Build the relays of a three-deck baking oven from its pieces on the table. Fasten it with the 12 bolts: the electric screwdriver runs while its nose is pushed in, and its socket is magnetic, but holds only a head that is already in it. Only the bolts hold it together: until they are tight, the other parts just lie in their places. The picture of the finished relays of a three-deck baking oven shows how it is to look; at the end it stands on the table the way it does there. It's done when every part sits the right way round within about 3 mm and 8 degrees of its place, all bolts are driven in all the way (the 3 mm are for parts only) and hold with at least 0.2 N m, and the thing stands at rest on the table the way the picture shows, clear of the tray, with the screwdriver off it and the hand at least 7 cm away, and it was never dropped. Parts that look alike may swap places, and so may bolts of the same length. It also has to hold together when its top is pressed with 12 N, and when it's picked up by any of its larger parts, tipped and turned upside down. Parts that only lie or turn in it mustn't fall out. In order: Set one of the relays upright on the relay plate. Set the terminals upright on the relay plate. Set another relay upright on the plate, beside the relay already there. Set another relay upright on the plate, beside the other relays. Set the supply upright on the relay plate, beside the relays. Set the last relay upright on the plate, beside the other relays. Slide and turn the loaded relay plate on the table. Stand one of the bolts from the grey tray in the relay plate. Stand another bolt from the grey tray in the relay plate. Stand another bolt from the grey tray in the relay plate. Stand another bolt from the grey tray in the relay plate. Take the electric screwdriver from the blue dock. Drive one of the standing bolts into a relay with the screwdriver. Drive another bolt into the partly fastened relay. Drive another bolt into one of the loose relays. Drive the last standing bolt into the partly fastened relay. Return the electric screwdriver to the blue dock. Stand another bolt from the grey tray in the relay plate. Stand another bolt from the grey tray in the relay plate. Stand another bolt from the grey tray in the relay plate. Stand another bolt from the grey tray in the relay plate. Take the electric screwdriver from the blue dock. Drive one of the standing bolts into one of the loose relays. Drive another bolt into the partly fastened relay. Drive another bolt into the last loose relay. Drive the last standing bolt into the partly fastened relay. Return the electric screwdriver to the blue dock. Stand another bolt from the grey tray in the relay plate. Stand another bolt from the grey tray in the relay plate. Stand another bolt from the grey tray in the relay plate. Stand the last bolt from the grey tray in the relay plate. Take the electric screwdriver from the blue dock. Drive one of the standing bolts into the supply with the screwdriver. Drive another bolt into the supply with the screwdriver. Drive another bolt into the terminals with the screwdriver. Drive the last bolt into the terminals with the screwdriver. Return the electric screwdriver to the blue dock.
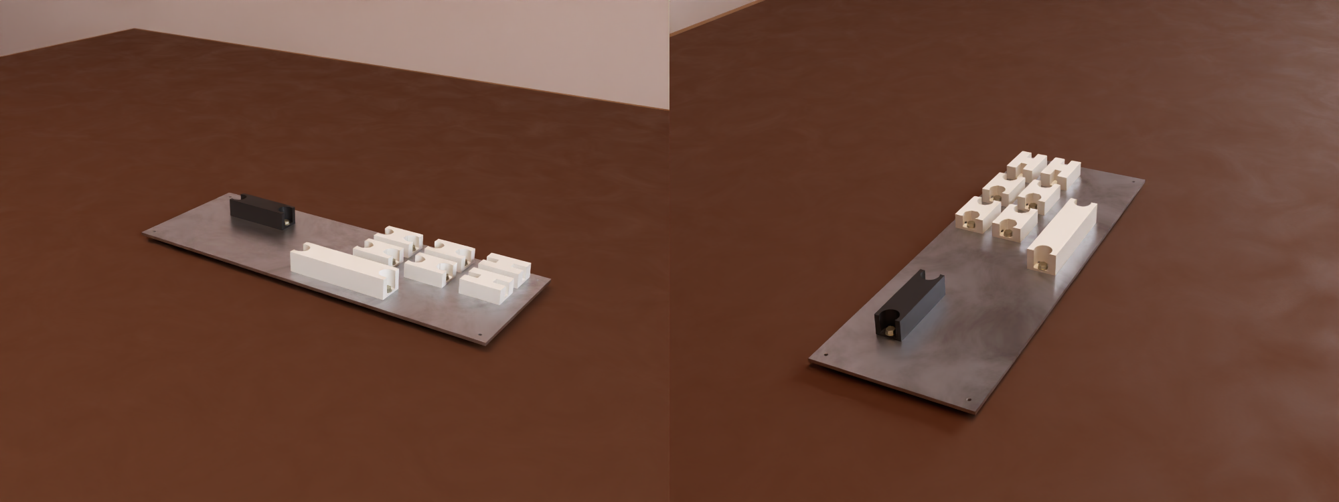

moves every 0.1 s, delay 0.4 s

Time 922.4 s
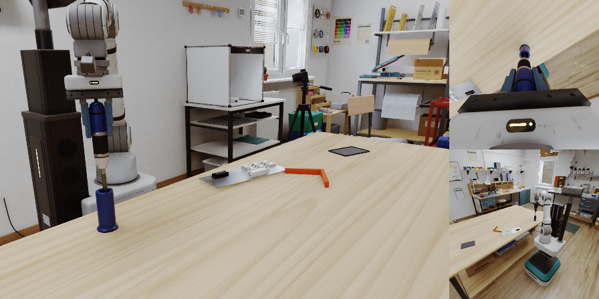C515 R428548437501600500406501465033e405477527

R501513500
R500510501
R499506501
hold
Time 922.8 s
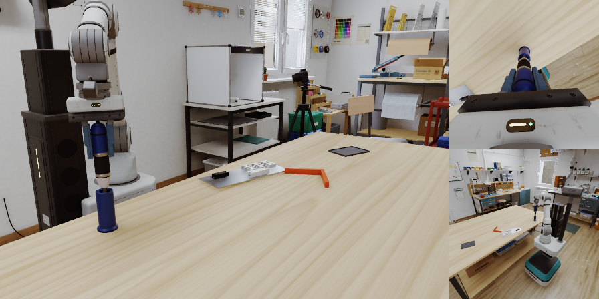C515 R428558437501600500406501466033e406478525

R500501500500500500529
hold
hold
hold
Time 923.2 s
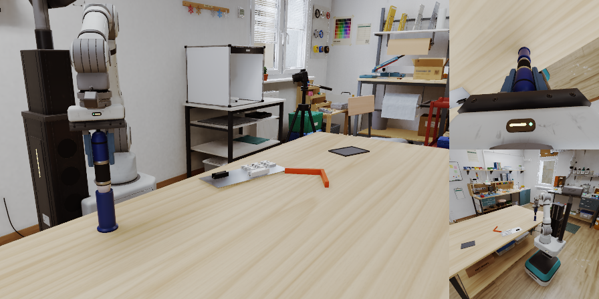C515 R428562437500600500406501466033e406478524

hold
hold
hold
hold
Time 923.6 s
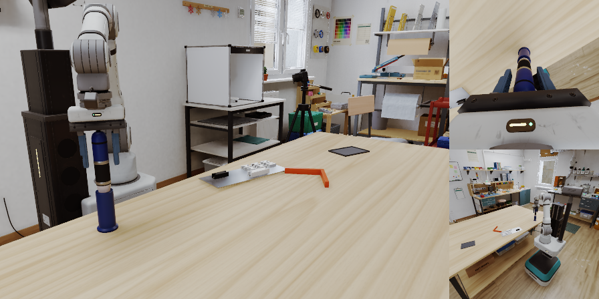C515 R428563437500600500406500465058e406478524

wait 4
R500499500
R500495500
R500490501
R501483501
R501477501
R501470501
R501465501
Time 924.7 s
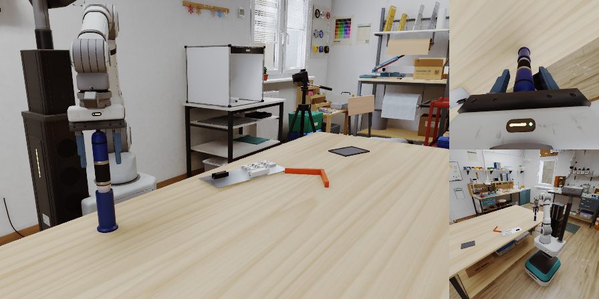C515 R428562437500600500406501465062e406478524

R501463501
R500465501
R499468501
R499472500
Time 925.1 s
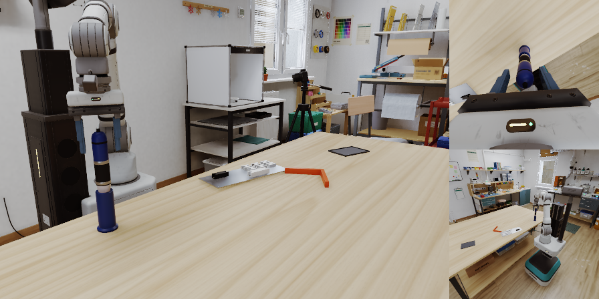C515 R428553438500600500406501465062e405477526

R500479500
R500486500
R500493500
hold
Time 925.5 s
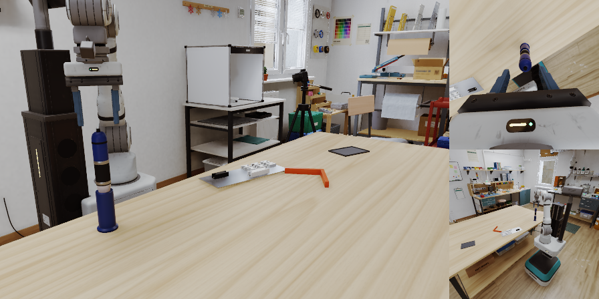C515 R428538438501600500406501465062e405476528

hold
hold
hold
hold
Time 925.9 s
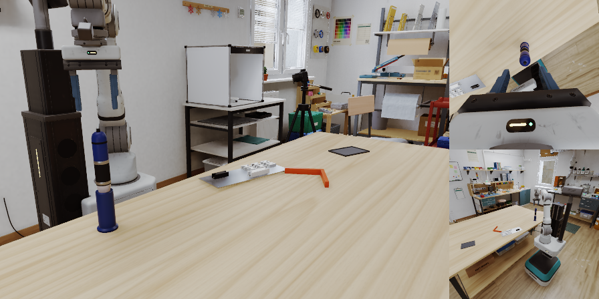C515 R428531438501600500406501465062e405477528

hold
hold
hold
hold
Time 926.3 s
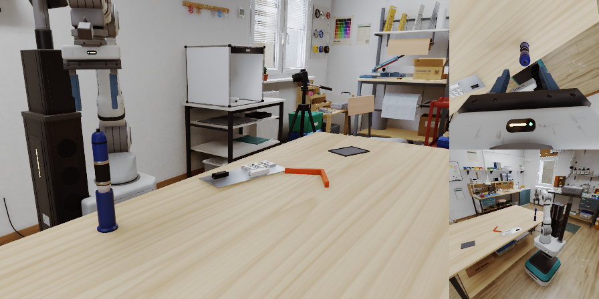C515 R428531438500600500406501465062e405477528

hold
hold
hold
hold
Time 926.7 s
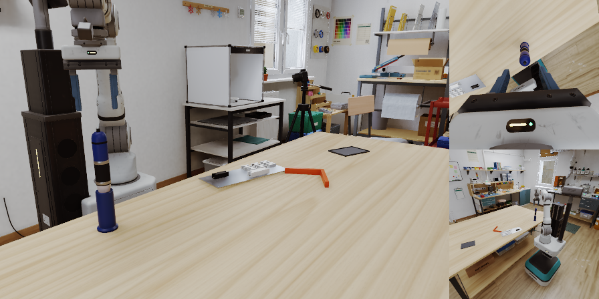C515 R428531438500600500406501465062e405477528

done
